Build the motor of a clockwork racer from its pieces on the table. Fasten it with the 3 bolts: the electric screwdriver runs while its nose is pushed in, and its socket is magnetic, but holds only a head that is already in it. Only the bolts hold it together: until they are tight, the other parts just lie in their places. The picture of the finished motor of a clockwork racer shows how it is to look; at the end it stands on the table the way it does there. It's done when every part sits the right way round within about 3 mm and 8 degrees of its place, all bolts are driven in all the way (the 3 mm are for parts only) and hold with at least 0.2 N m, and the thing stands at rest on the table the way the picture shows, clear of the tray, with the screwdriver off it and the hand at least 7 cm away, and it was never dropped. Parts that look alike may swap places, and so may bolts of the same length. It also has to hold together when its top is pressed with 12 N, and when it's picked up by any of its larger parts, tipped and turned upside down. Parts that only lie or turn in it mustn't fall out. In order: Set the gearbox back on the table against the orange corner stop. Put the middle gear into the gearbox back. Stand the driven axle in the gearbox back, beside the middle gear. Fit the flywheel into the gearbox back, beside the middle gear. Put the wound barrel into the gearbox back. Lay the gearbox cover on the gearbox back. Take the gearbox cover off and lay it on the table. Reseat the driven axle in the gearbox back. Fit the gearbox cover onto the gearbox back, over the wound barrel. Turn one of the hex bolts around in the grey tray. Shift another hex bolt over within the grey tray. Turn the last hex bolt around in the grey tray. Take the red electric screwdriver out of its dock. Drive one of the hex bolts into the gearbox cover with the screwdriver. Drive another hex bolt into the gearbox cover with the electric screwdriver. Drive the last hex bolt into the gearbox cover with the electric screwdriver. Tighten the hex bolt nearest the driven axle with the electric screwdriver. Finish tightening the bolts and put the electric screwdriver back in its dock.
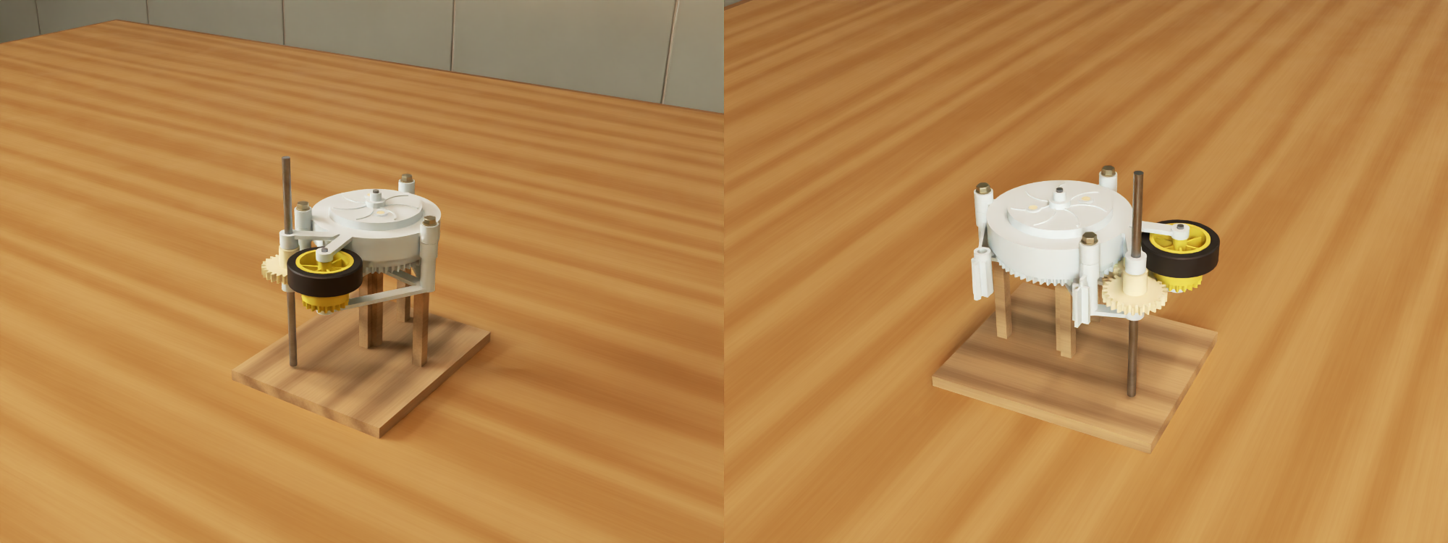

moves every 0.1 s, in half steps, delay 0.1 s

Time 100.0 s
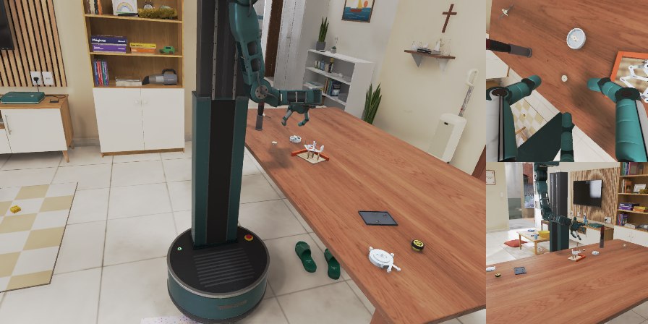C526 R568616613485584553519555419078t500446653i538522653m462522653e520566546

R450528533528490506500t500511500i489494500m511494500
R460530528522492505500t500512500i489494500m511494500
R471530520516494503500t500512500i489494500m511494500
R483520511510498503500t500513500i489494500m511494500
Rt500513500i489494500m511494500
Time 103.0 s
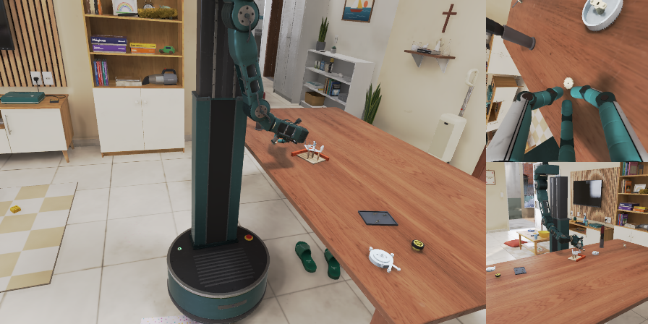C526 R556646621477569568522572434015t500484652i514508653m486508652e521586547

hold
hold
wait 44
R500502500
R502514506
R503524514
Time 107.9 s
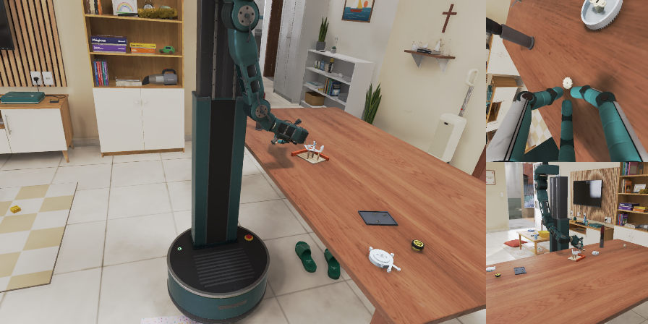C526 R556647621477569568521572434015t500484652i514508653m486508652e521586548

R503524518
R501520520
R497512516
R495504512
R496502508
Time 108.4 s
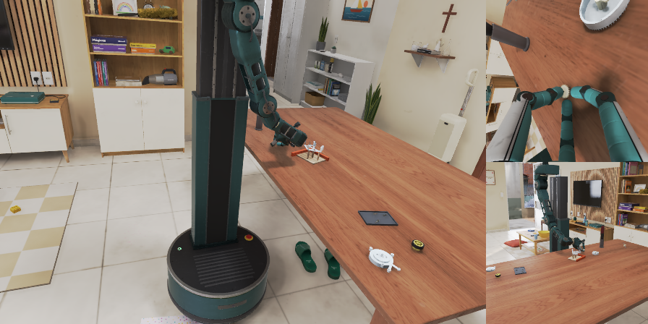C526 R556652626477569568521572434015t500484652i514508653m486508652e527583552

R498500506
R500496506
R500494506
R498494506
R496496506
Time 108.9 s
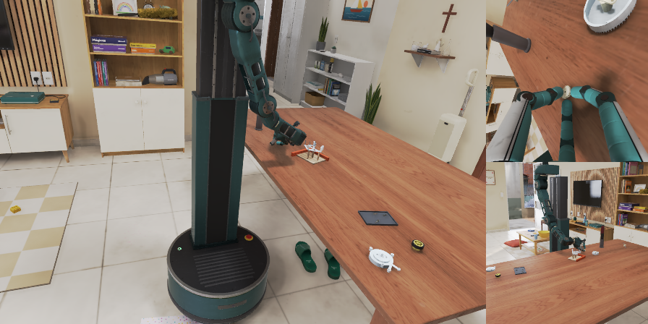C526 R556651628477569568521572434015t500484652i514508653m486508652e527583553

R498498506
R498498506
R500500506
R498500508
R498498508
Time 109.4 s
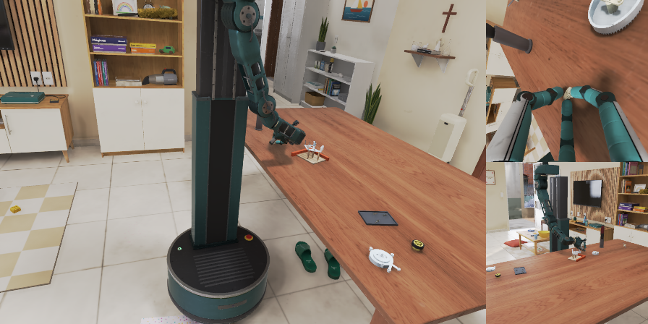C526 R555651630477570568521572434015t500484652i514508653m486508652e526583553

R496496508
R496494508
R496494508
R498494508
R497494510
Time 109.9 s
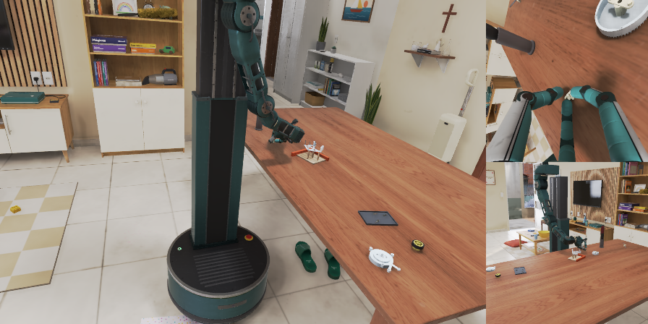C526 R554650632477570568522572434015t500484652i514508653m486508652e525583554

R497496510
R497496510
R497496512
R495498512
R495500510
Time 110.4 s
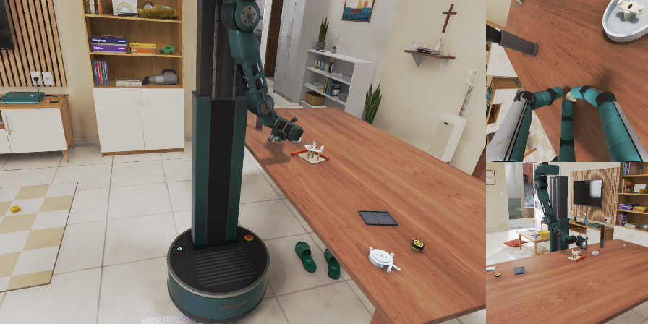C526 R553649635477570568522572434015t500484652i514508653m486508652e525583555

R498498508
R500498506
hold
hold
hold
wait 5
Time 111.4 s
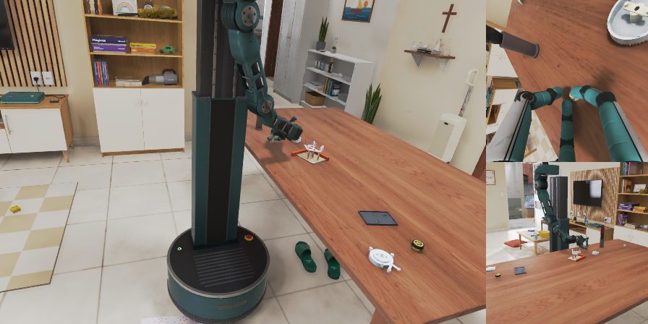C526 R553648636477569568522572434015t500484652i514508653m486508652e525583555

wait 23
R500494500
R500478500
R500458500
R498436500
R498420500
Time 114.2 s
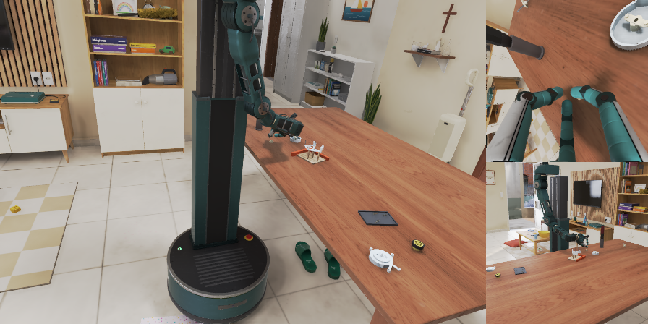C526 R553642636477570568522572434015t500484652i514508653m486508652e522585553

R500412500
R502406502
R502406500
R500406500
R498414500
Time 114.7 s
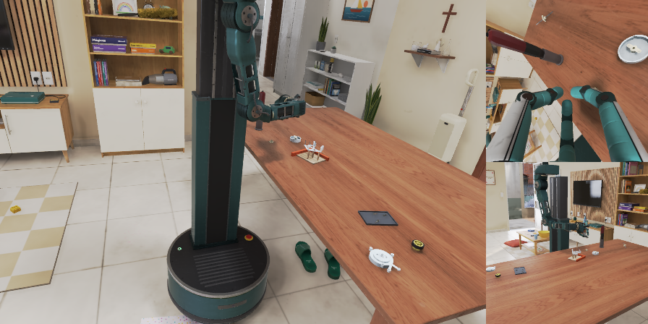C526 R553617636477570568522572434015t500484652i514508653m486508652e515587549

R498426500
R498440500
R500458500
R500478500
hold
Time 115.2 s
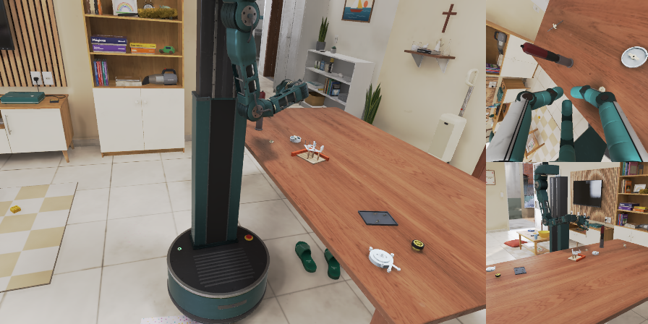C526 R553601636477570568522572434015t500484652i514508653m486508652e516587549

hold
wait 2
Rt500498501i502501501m498501501
Rt500483505i515509505m485509505
Rt500462506i536521506m464521506
Rt500445502i548528502m452528502
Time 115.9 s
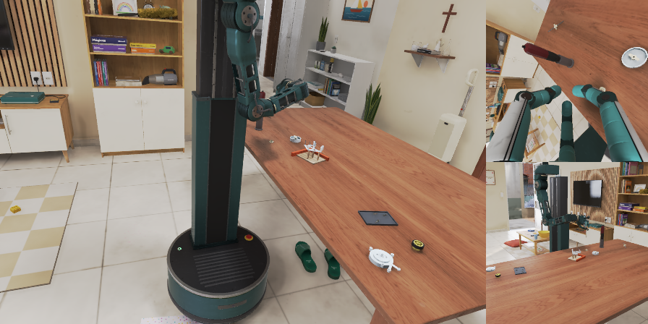C526 R553600636477570568522572434032t500475656i521512656m479512656e516587550

Rt500456498i542524497m458524497
Rt500468494i530517493m470517493
Rt500483495
Rt500489497
hold
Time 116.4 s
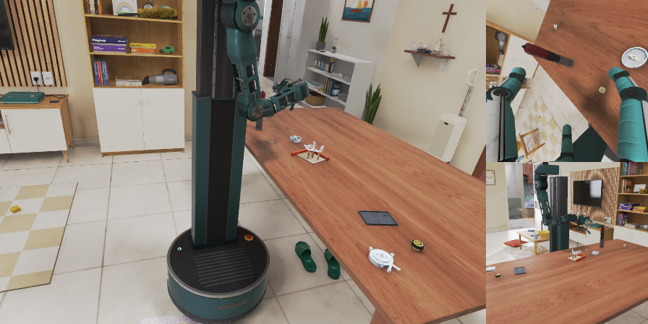C526 R553600636477570568522572434145t500419654i570541654m430541654e516587550

hold
B496500500
Rt500502500 B487500500
B477500500
B467500500
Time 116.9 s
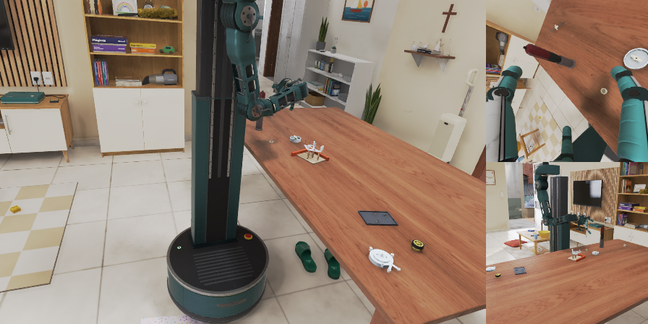C526 R552600639477569568521572434148t500415653i573542653m427542652e515587552

B459500500
B451500500
B445500500
B440500500
B436500500
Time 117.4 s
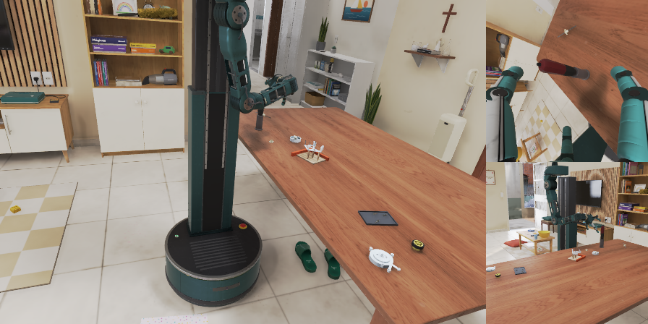C526 R544600664477569568522572434148t500416653i573542653m427542652e507587574

B433500500
B432500500
B432500500
B434500500
B439500500
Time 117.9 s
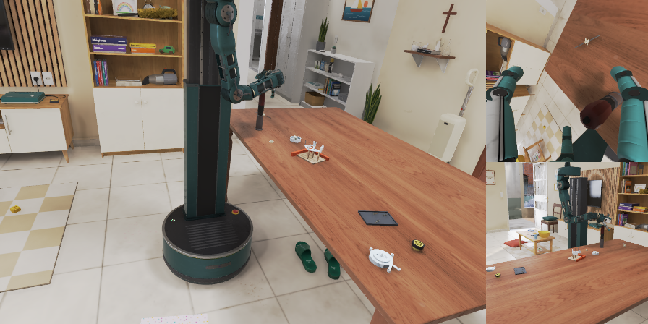C526 R533600695477570568522572434148t500416653i573542653m427542652e496587609

B444500500
B449500500
B456500500
B465500500
B475500500
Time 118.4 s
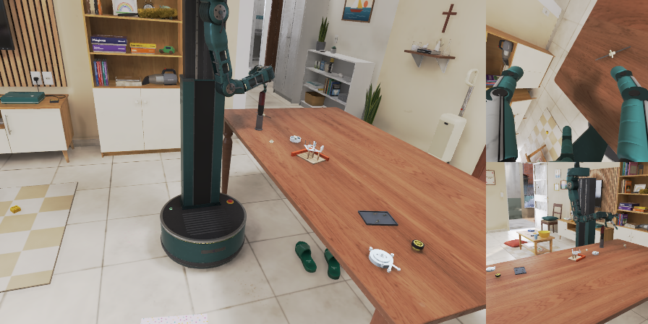C526 R523601726477570568522572434148t500416653i573542653m427542652e486587637

B484500500
hold
hold
hold
hold
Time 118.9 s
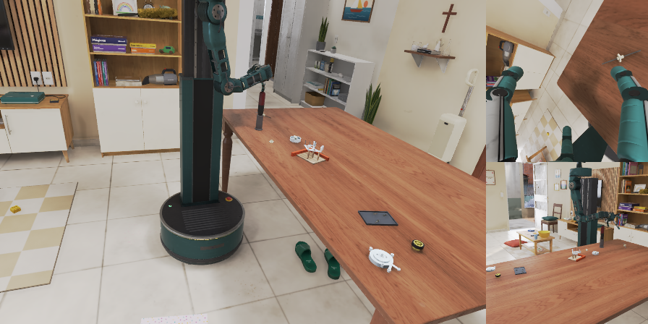C526 R521600731477570568522572434148t500416653i573542653m427542652e484587644

hold
hold
hold
hold
hold
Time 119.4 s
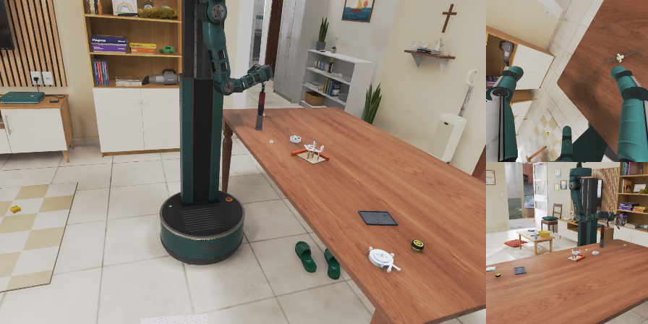C526 R521600731477570568522572434148t500416653i573542653m427542652e484587644

hold
hold
hold
hold
hold
hold
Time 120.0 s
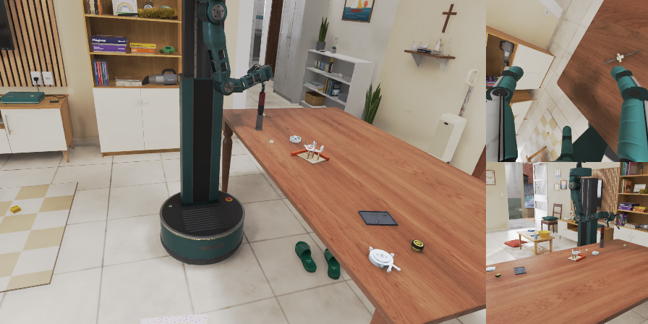C526 R521600731477570568522572434148t500416653i573542653m427542652e484587644

hold
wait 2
Rt500501500i499499500m501499500
R502488494498502500500t500507500i494497500m506497500
R509472489496504500500t500512500i490494500m510494500
R517456477494506498500t500511500i490494500m510494500
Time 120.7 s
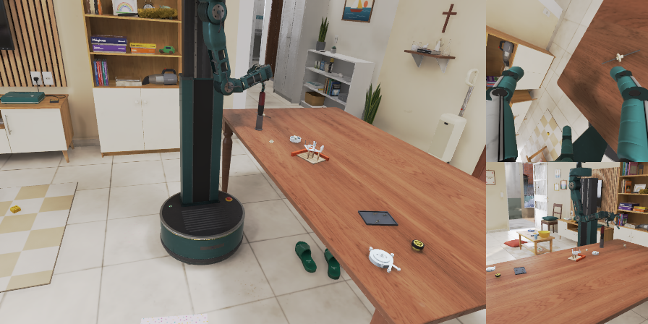C526 R521599730478570568521571433147t500418653i571541653m429541653e484587644

R526444464490510495500t500508500i491495500m510494500
R535444448484516495500t500505500i491495500m510494500
R542450438482518495500t500505500i490494500m510494500
R547458429480520497500t500505500i491495500m510494500
R547470423478520497500t500507500i490494500m510494500
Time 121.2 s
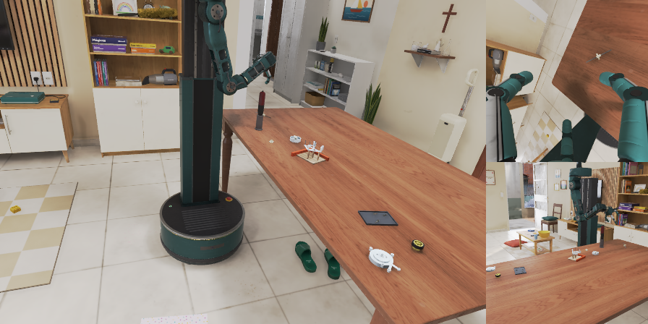C526 R530586719488578562515563424114t500432653i556532653m445532653e488586644

R545482421478520497500t500508500i490494500m510494500
R541496416478522499500t500508500i490494500m510494500
R537508414476522501500t500509500i490494498m510494496
R533518414476520501500t500509499i490494493m510494491
R531530418478520501500t500509499i490494488m510494487
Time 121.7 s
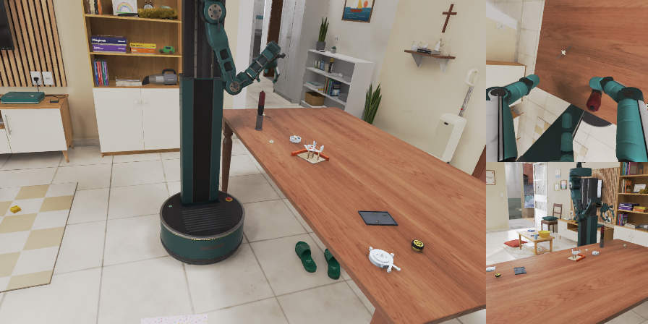C526 R542583696500589546499546411084t500443653i541524652m460523652e494584640

R527540418478520501500t500509500i489494486m510494488
R523546419480518503500t500512494i490494490m510494492
R521550423480518503500t500512490i491495495m508495496
R517558427482516503500t500511486i497498498m502499498
R514562429482516503500t500511489i497498499m502499499
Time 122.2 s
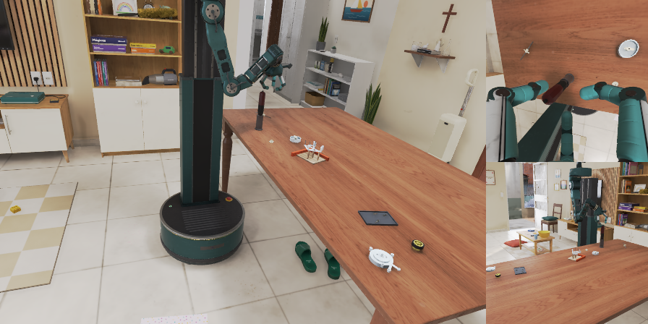C526 R549594673505596528482528406048t500460647i525515637m476514637e492585635

R510566433484516505500t500510494m501499500
R510570436484516505500t500507499i499500500m501500500
R508574438484514503500t500498503i495497498m505497498
R506574440486514503500t500501501i490494495m510494495
R503576444488514505500t500502498i500500501m500500501
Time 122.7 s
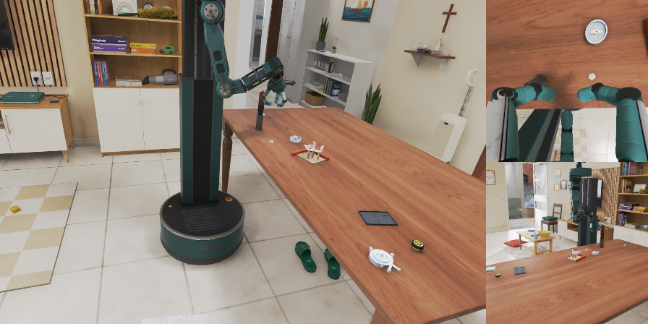C526 R552611656504599514468514406036t500473637i523513636m477513636e485587632

R501578446488512505500i503502502m497502502
R499578452488510503500
R498576462490508501500
R500568474494506502500
R499558486496504502500
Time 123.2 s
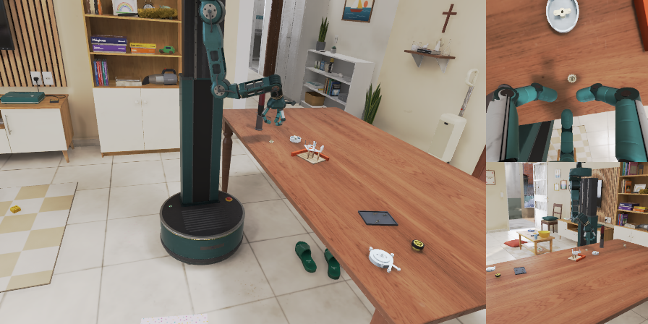C526 R553634640500600502457502410034t500474636i522512636m478512637e480588631

R500544494
R500534498
R500520500
hold
hold
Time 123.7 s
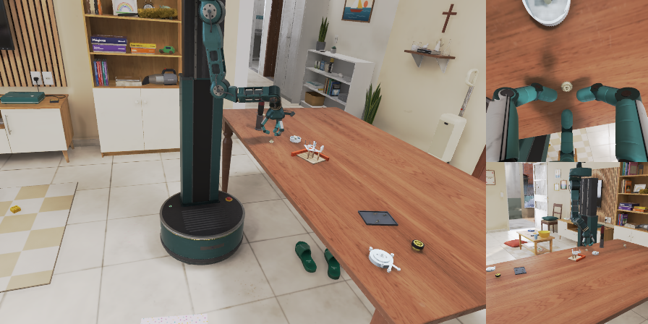C526 R552646638499600500455500410034t500474636i522513637m478513637e479588631

hold
hold
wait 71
R500502500500506500500
R500504500500514500500
R500506500500522500500
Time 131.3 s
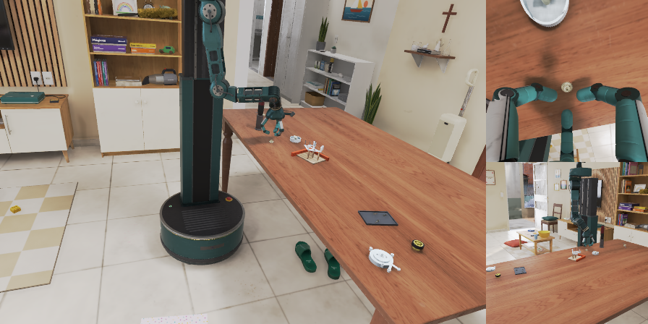C526 R552646638499600500453500412034t500474636i522513637m478513637e479588631

R500508500500528500500
R500510500500532498500
R498512500500536498500
R498512500500536500500
R498512500500536500500
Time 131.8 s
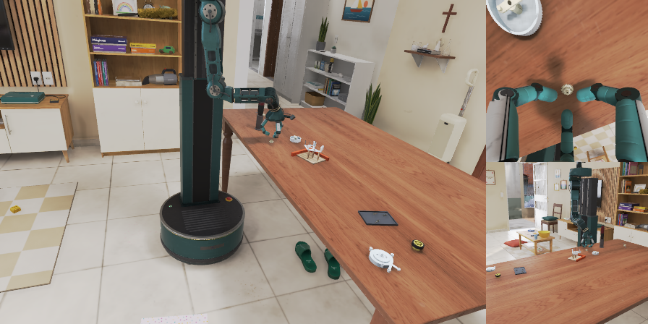C526 R553648638500600500432500427034t500474636i522513637m478513637e475589632

R500510500500536500500
R500510500500536500500
R500510500498536500500
R500512502498532500500
R500516502500526498500
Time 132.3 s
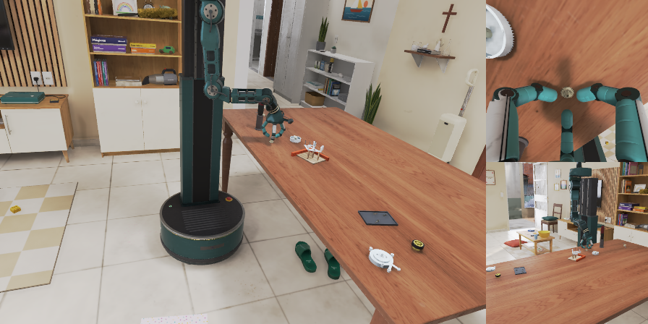C526 R552652638499600500409499458034t500474636i522513637m478513637e471589632

R498524500500518498500
R500528500500510500500
R500528500500504500500
R500520500
hold
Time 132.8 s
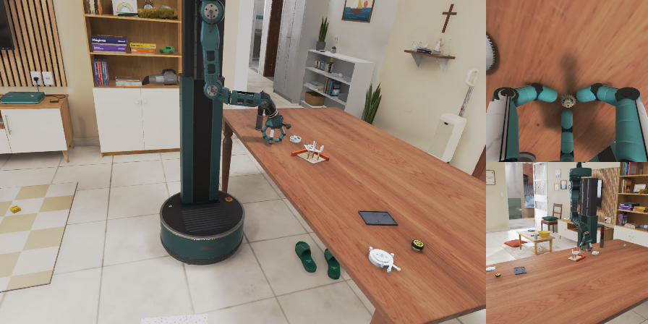C526 R552658638500600500405500469034t500475636i522513636m478513636e471589632

Rt500504501i497498501m504498501
Rt500502500i498499500m502499500
Rt500503499i496497498m504497498
Rt500505497i493496496m507496496
hold
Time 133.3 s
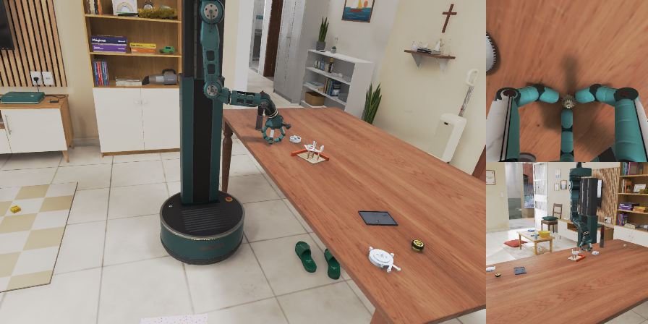C526 R553658638500600500405500469028t500477635i519511635m481511635e471589632

hold
Rt500502500i497498499
hold
Rt500503500m503498499
Ri496498499m504498499
Rt500503500
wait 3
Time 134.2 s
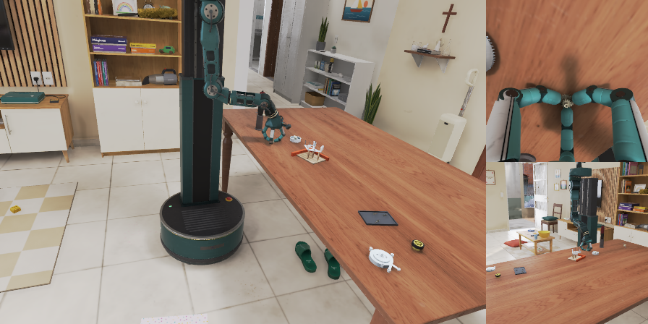C526 R553658638501600500405501469020t500481634i516509634m484509634e470589632

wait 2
Ri496498498
R498502500
R498492500m504498498
R498482500
R500476498
R498472498t500503498
R500464500
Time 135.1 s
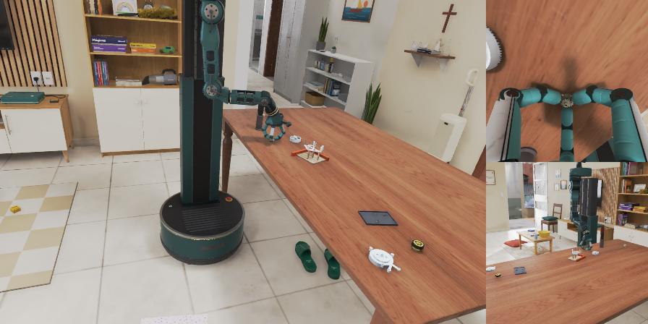C526 R552654638500600500405500469020t500481635i515509634m485509634e470589632

R500454500
R500442500
R500438500
R500442500
R500456500
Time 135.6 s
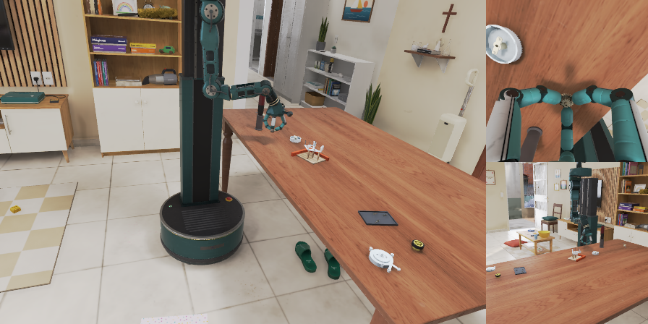C526 R552640638500600500405500469020t500481635i515509634m485509634e469589632

R500476500
hold
hold
hold
hold
B503500500
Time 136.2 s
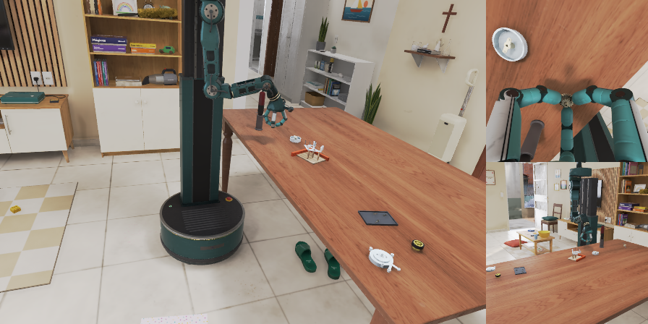C526 R552635638500600500405500469020t500481635i515509634m485509634e470589632

B511500500
B524500500
B537500500
B547500500
B555500500
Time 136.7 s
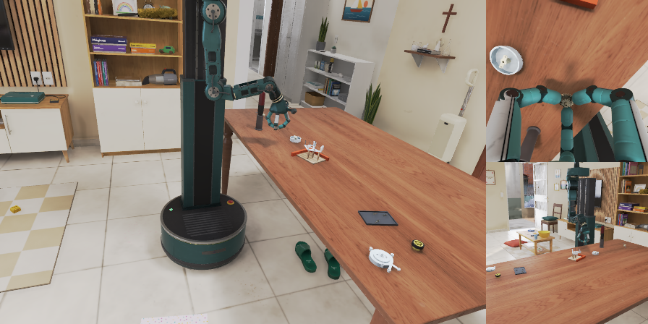C526 R555635630500600500405500469020t500481635i515509634m485509634e473589623

B560500500
B562500500
Rt500504498 B560500500
B556500500
B548500500
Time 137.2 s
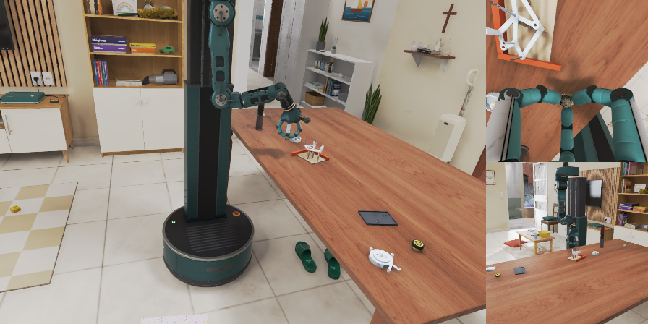C526 R566635595500600500405500469020t500481635i515509634m485509634e484589593

B538500500
B525500500
B512500500
hold
hold
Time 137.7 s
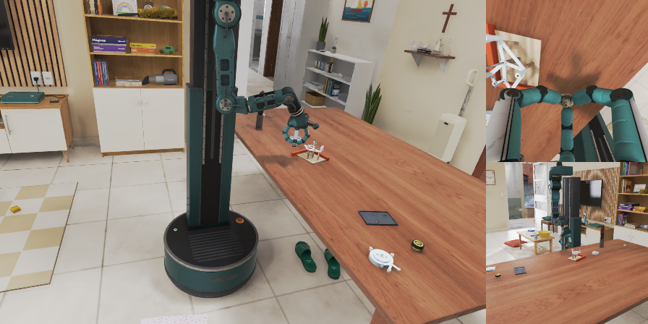C526 R571636581500600501405500469019t500481635i515509634m485509634e489589576

hold
hold
hold
hold
R500500502t500504497
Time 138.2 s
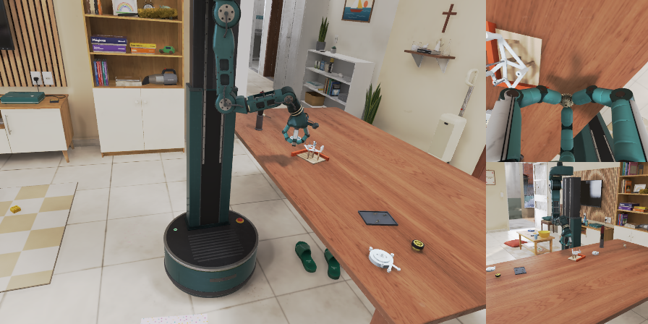C526 R571635581500600500405500469019t500481635i515509634m485509634e489589576

hold
Rm504499498
Rm504499498
Rm504499498
Rm504499498
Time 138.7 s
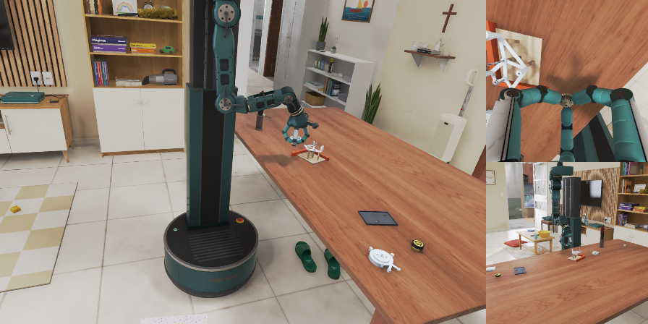C526 R571635581500600500405500469019t500481635i516509634m485509634e489589576

Ri495499498m504499498
Ri495499498m504499498
Ri495499498m504499498
Ri495499497m504499498
R504492502500494502500i495499497m504499498
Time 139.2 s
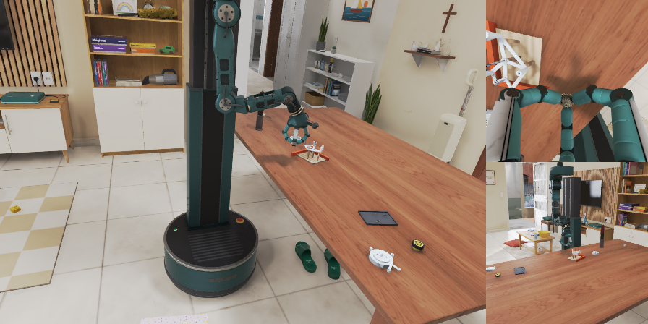C526 R571635582500600500405500469019t500481635i515509635m485509634e489589576

R510480507498482504500i495499497m504499498
R517472511498470508500i495499497m504499498
R525470518499458510500i495499497m504499498
R533474520501450510500i495499497m504499498
R537478522502444508500i495499497m504499498
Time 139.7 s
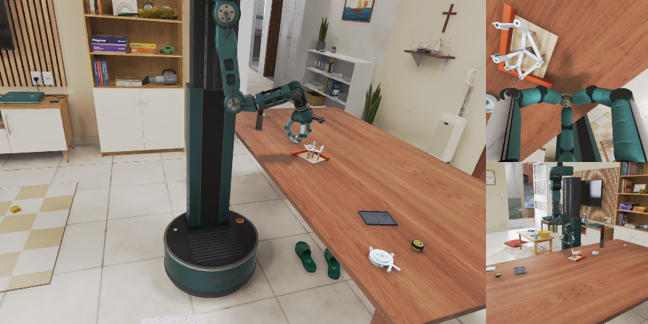C526 R575629585494600498417494445019t500481635i515509635m485509635e498588576

R539482524504442504500i495499497m504499498
R538488528508442500500i495499497m504499498
R540494531512444497500i495499497m504499498
R540500533514444495500i495499497m504499498
R540506533514446493500i495499497m504499498
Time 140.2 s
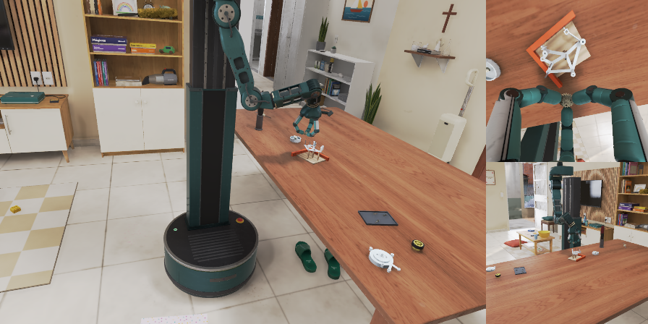C526 R586626592494600501458498409019t500481635i515509635m484509635e516584576

R538514532517450491500i495499497m504499498
R530524528515460491500i495499497m504499498
R521536519510472493500i495499497m504499498
R511538513508484495500i495499497m504499498
R506532504i495499497m504499498
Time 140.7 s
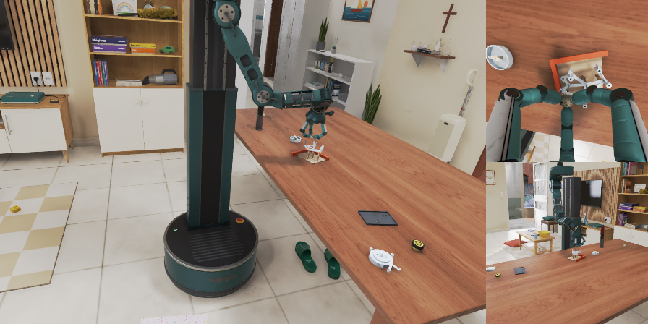C526 R594633600498599511495511401019t500481635i515509635m484509635e528578576

R502520500i495499497m504499498
R500508500500500500500i495499497m504499498
R500502500i495499497m504499498
Ri495499497m504499498
Ri495499497m504499498
Ri495499497m504499498
Ri495499497m504499498
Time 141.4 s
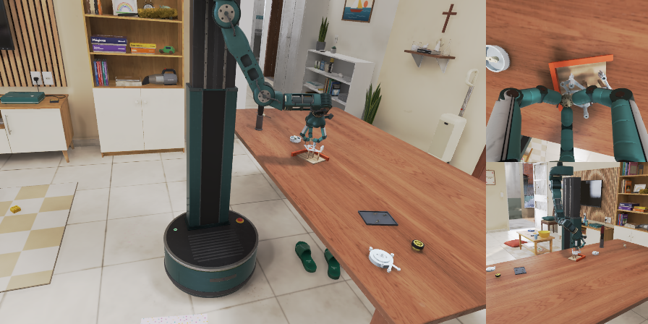C526 R595637600499599512496512401019t500481635i515509635m484509635e529577576

Ri495499497m504499498
Ri495499497m504499498
Ri495499497m504499498
Ri495499497m504499498
Ri495499497m504499498
Ri495499497m504499498
Ri495499497m504499498
Ri495499497m504499498
Ri495499497m504499498
Ri495499497m504499498
Ri495499497m504499498
Ri495499497m504499498
Ri495499497m504499498
Ri495499497m504499498
Ri495499497m504499498
Ri495499497m504499498
Ri495499497m504499498
Ri495499497m504499498
Ri495499497m505499498
Ri495499497m505499498
Ri495499497m505499498
Ri495499497m505499498
Ri495499497m505499498
Ri495499497m505499498
